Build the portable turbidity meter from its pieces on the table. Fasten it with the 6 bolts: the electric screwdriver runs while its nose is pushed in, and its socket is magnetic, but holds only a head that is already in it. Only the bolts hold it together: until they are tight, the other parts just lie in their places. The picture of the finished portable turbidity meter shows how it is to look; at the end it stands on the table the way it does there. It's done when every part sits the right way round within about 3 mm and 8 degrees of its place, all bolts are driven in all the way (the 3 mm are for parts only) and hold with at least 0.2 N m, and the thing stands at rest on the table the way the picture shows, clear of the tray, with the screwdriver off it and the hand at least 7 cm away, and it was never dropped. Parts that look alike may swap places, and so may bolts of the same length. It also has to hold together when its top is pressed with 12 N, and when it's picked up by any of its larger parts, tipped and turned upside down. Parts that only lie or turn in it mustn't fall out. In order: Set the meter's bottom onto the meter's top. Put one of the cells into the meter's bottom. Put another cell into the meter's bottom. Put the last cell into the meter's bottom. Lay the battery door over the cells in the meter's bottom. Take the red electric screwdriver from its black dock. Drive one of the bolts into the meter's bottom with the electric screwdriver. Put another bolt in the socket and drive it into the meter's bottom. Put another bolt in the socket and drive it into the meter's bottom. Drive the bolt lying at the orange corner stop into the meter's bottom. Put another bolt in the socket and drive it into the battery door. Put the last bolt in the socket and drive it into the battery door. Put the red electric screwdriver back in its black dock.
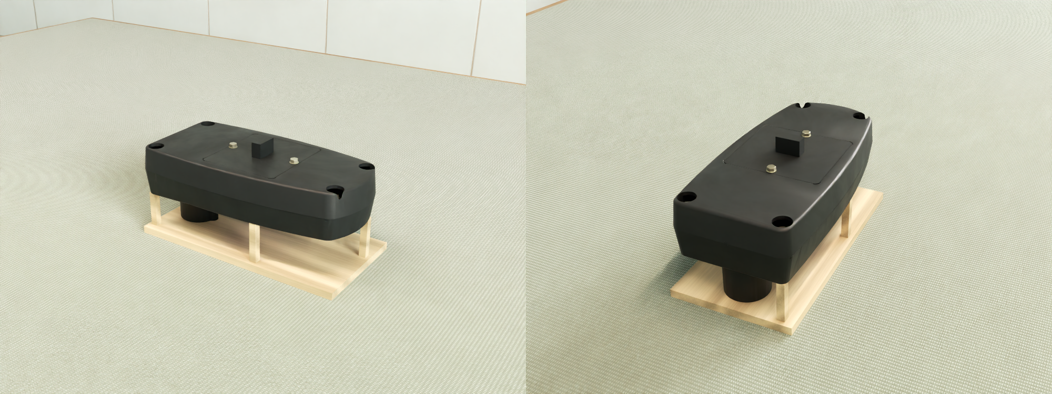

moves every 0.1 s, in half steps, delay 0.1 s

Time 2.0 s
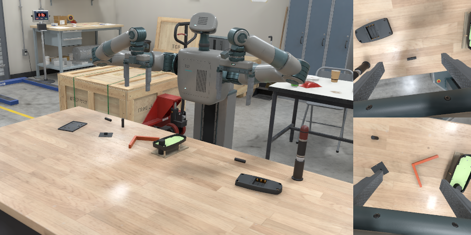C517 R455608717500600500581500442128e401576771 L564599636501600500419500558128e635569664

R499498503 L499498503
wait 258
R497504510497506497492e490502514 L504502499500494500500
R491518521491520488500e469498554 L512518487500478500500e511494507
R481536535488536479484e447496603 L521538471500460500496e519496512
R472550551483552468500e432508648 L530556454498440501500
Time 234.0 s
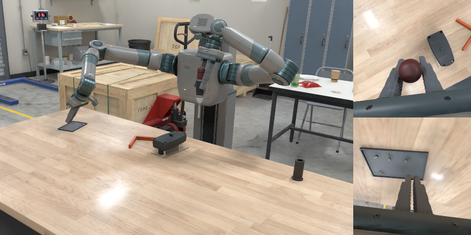C517 R358664742452585523457500410006e388575806 L529590655472594480444501583033e621569658

R501498502
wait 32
R501502502
R501514502
R500528500
R500540500498500501500
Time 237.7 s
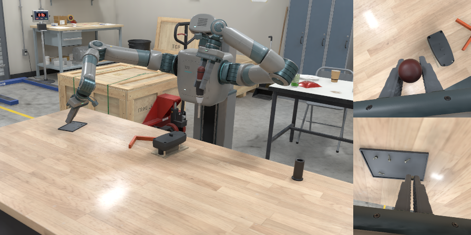C517 R358667742452585523457500410006e388576805 L529590655472594480444501583033e621569658

R500540500
R500532500
R500520500
hold
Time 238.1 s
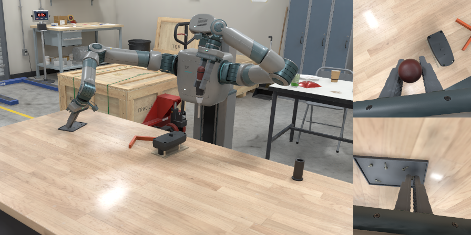C517 R357672742452585522457499410006e387579804 L529590655472594480444501583033e621569658

R501502502500500500514
R501498502500500500506
hold
hold
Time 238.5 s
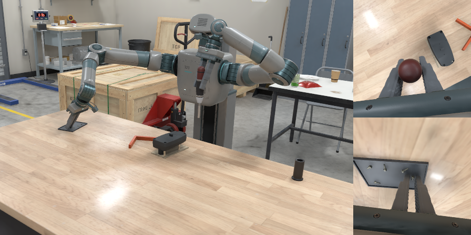C517 R357673742452585522457500410012e387579804 L529590655472594480444501583033e621569658

hold
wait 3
R501494502500500500505
R501484502499500498500
R501474502495500493504
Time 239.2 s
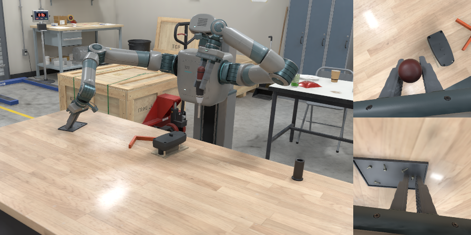C517 R357672742452585522457500410017e387579804 L529590655472594480444501583033e621569658

R499470503490500480500
R496472506483500468506
R494476507480502458500
R492478507479500457506
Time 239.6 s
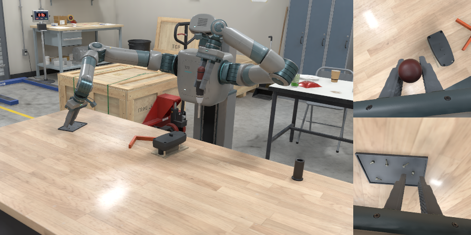C517 R357668742462591517457499410027e386578812 L529590655472594480444501583033e621569658

R493480505479500455500
R495480504479500457503
R497482503481500462500
R497484503485500471500
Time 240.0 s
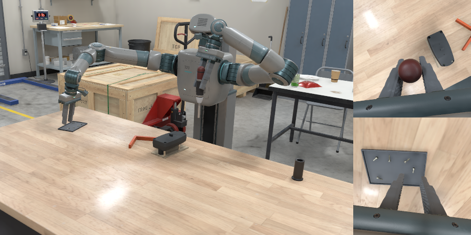C517 R356665743486599506457500410036e385580820 L529590655472594480444501583033e621569658

hold
R501492502495500491500
hold
hold
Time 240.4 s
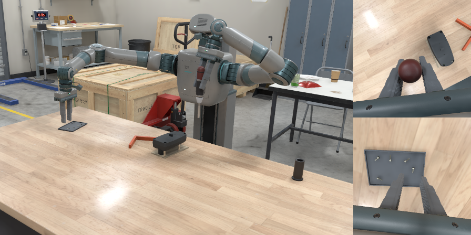C517 R355664743497600501457499410036e385581822 L528590655472594480444501583033e621569658

R501498502
Re495576504
Le498500501
Re495564504
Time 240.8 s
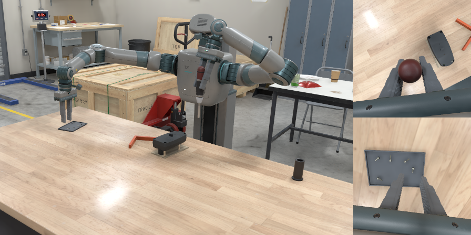C517 R356664743497600501457499410036e384587823 L529590655472594480444501583033e620569658

hold
hold
hold
hold
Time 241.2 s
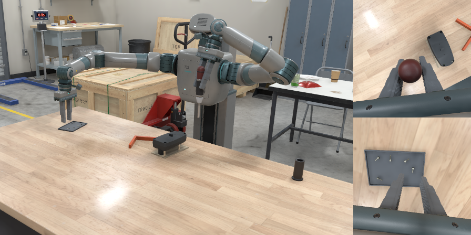C517 R355664743497600501457499410036e384590823 L529590655472594480444501583033e621568658

hold
hold
hold
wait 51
R503504501500500500473
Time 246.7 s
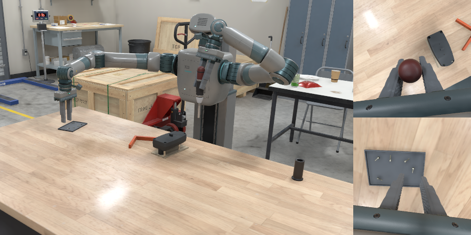C517 R355664743497600501457499410036e384590823 L528590655472594480444501583033e621568658

R502514499500502500500
R502528499
R502540499501502502500
R503544501501502502500
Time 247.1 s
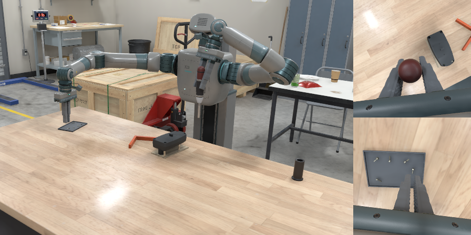C517 R355667743497600501456500410008e384592823 L529590655472594480444501583033e621568658

R503540501
R501530502
R501520502
R501512502
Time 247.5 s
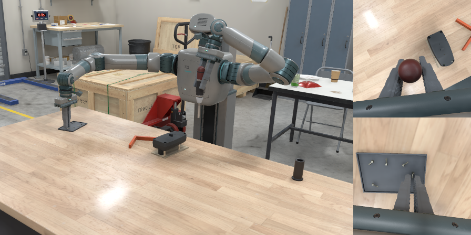C517 R355673743496600502455500410008e384594822 L528590655472594480444501583033e621568658

hold
hold
R503500501
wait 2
Re500526496
